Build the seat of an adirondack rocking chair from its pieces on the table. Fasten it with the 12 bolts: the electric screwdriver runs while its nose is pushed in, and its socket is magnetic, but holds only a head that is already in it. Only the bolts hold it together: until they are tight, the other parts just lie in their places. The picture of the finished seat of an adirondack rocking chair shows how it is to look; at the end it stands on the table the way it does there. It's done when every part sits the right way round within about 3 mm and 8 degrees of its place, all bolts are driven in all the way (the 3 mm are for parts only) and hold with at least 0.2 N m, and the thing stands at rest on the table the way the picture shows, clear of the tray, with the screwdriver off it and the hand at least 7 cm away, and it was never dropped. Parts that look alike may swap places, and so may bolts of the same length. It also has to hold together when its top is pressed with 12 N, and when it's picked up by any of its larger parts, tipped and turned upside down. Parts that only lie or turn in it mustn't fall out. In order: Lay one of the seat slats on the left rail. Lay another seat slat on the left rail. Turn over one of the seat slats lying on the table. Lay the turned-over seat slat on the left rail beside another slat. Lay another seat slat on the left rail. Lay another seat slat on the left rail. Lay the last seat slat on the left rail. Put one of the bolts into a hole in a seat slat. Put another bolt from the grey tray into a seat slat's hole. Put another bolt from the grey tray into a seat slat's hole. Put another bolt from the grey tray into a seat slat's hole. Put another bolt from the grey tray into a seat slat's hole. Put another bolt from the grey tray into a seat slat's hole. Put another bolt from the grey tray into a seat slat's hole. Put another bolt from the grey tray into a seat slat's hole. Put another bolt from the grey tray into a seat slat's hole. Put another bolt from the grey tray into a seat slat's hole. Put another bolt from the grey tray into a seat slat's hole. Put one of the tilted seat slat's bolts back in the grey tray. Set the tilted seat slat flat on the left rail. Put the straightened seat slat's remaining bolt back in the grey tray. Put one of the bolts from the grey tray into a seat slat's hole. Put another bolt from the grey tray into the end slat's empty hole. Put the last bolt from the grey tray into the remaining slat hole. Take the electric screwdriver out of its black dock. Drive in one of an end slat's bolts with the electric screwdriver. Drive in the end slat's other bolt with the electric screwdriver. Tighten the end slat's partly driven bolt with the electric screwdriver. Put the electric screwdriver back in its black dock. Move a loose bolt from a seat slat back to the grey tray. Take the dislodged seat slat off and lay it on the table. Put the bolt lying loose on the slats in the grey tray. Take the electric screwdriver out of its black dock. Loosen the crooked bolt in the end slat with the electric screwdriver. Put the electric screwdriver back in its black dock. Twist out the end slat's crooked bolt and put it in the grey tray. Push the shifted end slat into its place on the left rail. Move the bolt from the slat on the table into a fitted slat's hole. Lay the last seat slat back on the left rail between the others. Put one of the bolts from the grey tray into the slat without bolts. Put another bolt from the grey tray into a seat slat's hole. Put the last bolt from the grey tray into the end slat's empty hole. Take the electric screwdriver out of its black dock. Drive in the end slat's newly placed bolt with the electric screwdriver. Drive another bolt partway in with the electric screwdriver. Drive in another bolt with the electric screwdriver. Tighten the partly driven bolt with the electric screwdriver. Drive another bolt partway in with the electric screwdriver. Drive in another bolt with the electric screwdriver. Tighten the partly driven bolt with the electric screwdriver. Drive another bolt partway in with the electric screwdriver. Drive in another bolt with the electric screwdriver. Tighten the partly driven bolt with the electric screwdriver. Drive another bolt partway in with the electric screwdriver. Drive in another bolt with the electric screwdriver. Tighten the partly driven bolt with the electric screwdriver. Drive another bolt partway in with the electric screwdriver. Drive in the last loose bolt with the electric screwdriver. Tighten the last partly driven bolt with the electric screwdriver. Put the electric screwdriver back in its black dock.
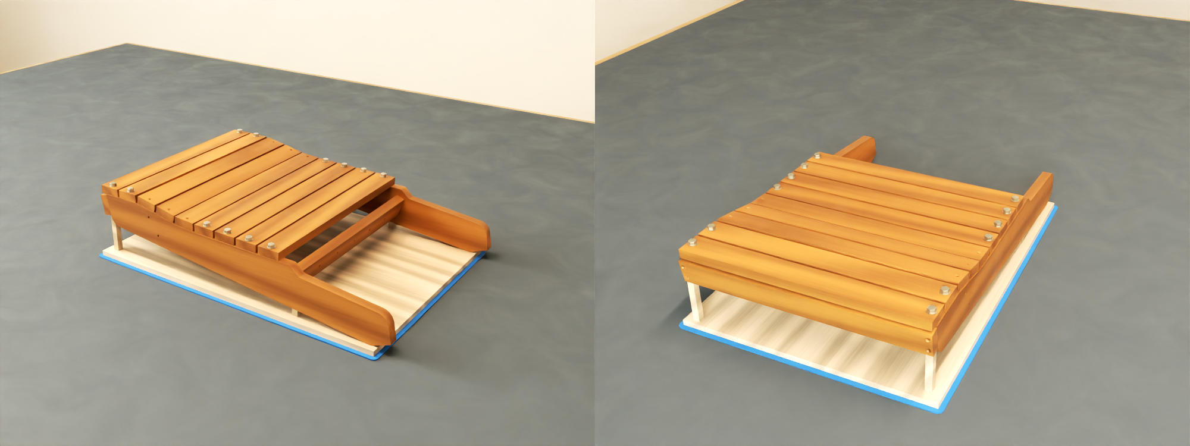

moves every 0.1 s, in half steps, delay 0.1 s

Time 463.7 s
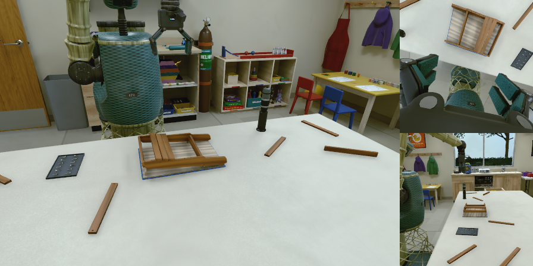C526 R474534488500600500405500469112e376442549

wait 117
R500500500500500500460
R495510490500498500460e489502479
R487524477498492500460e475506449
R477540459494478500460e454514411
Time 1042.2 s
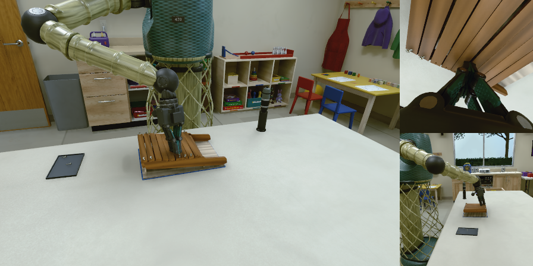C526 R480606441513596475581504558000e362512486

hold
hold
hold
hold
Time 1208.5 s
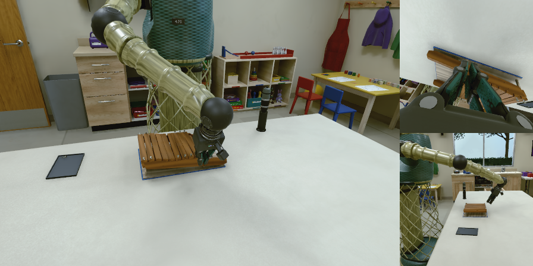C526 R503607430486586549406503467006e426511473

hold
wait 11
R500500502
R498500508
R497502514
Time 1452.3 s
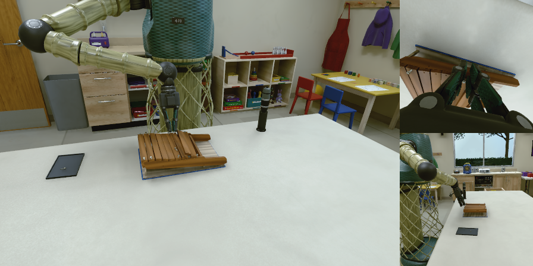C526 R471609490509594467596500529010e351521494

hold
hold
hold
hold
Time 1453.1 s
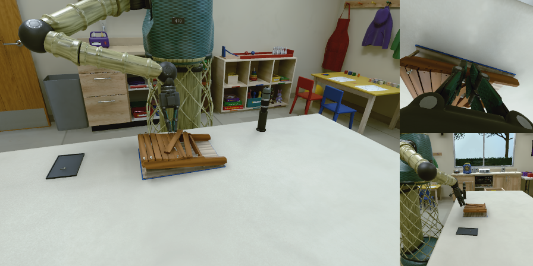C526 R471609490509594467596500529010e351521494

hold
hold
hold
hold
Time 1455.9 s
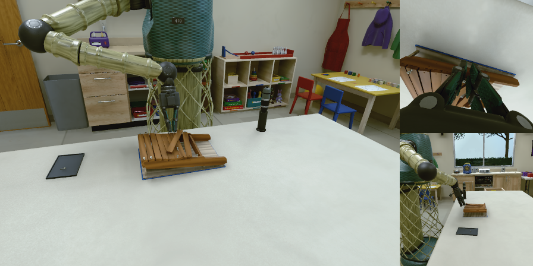C526 R471609490509594467596500529010e351521494

hold
hold
hold
hold
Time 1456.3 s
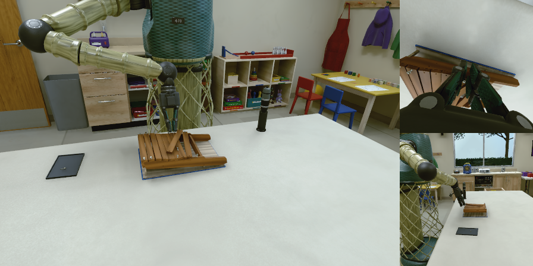C526 R471609490509594467596500529010e351521494

hold
hold
hold
hold
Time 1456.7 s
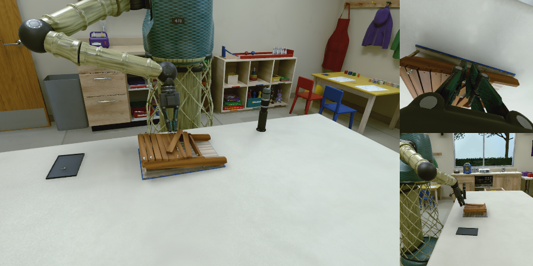C526 R471609490509594467596500529010e351521494

hold
hold
hold
hold
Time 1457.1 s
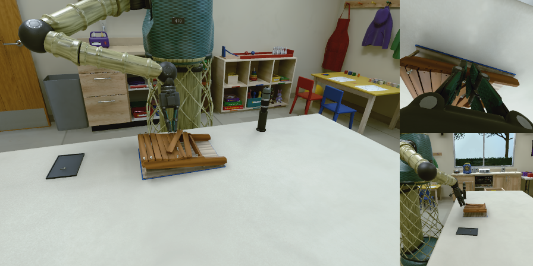C526 R471609490509594467596500529010e351521494

hold
hold
hold
hold
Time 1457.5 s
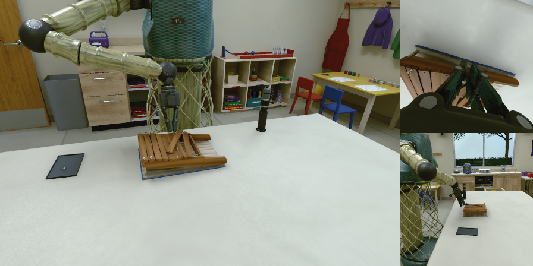C526 R471609490509594467596500529010e351521494

hold
hold
hold
hold
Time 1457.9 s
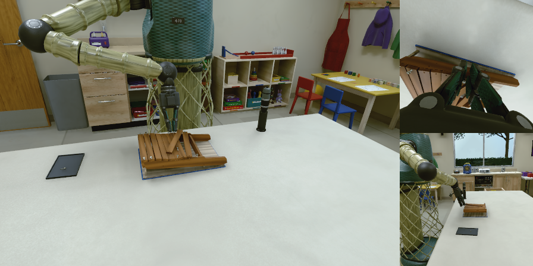C526 R471609490509594467596500529010e351521494

hold
hold
hold
hold
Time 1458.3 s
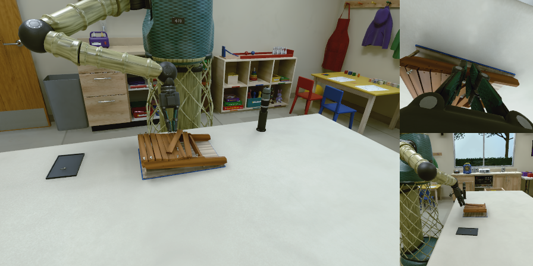C526 R471609490509594467596500529010e351521494

hold
hold
hold
hold
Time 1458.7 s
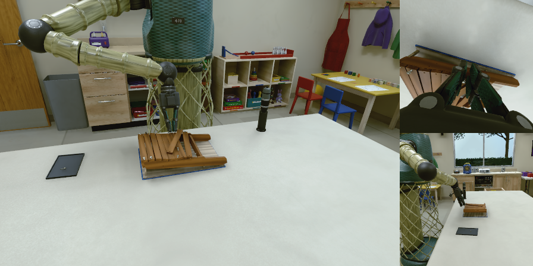C526 R471609490509594467596500529010e351521494

hold
hold
hold
hold
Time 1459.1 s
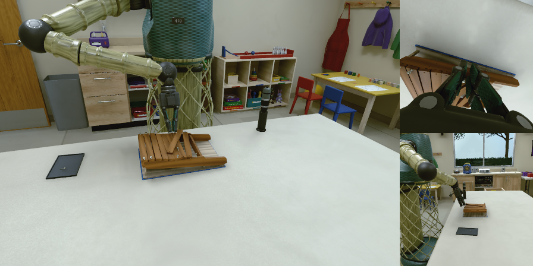C526 R471609490509594467596500529010e351521494

hold
hold
hold
hold
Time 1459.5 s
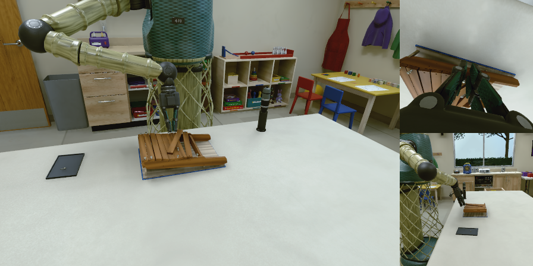C526 R471609490509594467596500529010e351521494

hold
hold
hold
hold
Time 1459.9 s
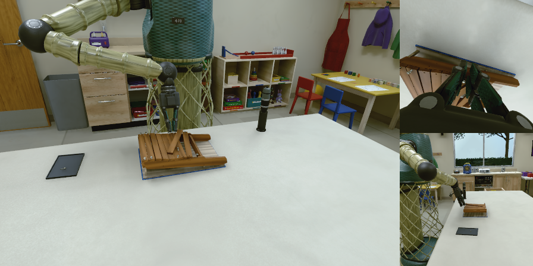C526 R471609490509594467596500529010e351521494

hold
hold
hold
hold
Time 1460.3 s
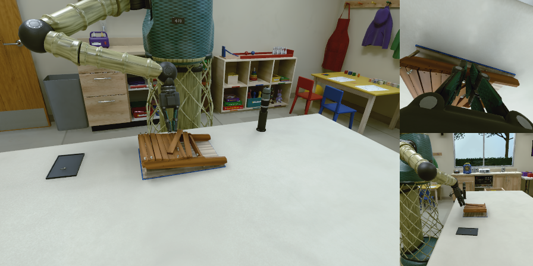C526 R471609490509594467596500529010e351521494

hold
hold
hold
hold
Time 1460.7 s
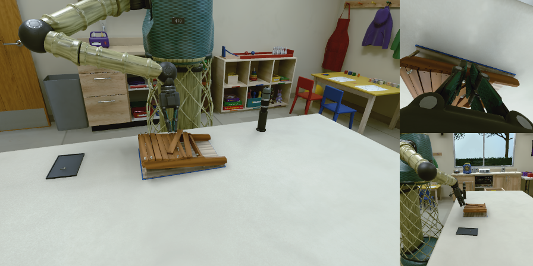C526 R471609490509594467596500529010e351521494

hold
hold
hold
hold
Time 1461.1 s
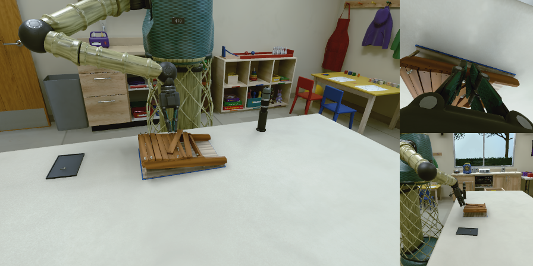C526 R471609490509594467596500529010e351521494

hold
hold
hold
hold
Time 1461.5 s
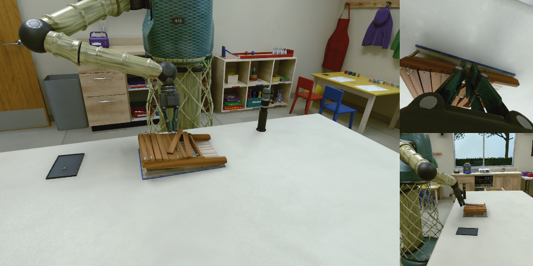C526 R471609490509594467596500529010e351521494

hold
hold
hold
hold
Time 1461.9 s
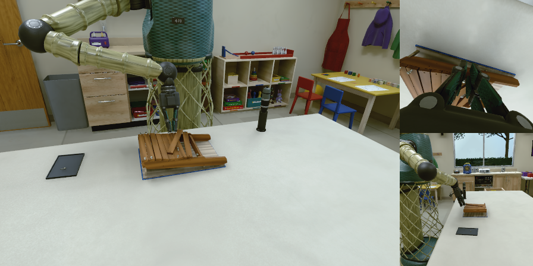C526 R471609490509594467596500529010e351521494

hold
hold
hold
hold
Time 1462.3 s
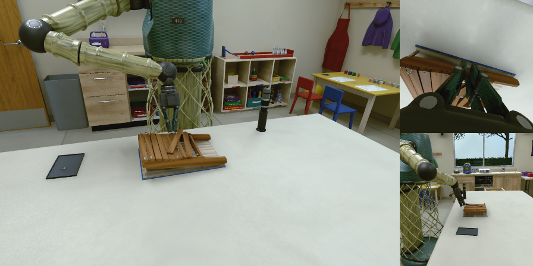C526 R471609490509594467596500529010e351521494

hold
hold
hold
hold
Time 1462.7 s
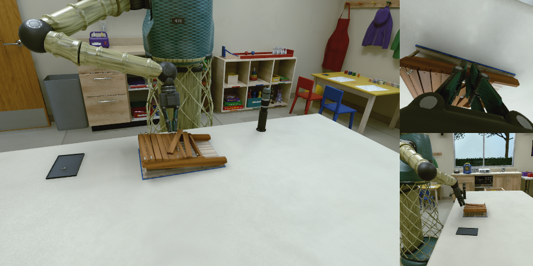C526 R471609490509594467596500529010e351521494

hold
hold
hold
hold
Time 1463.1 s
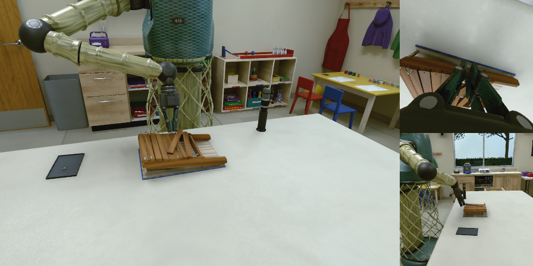C526 R471609490509594467596500529010e351521494

hold
hold
hold
hold
